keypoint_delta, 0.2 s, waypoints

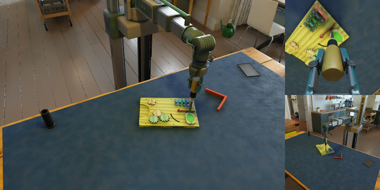R 246 661 776, 0 100 -1, 72 -1 -69, 34. Base. Camera 872, 0 67 74, 100 0 0

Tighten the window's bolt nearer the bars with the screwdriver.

R499506501509501491495501505 B500499500
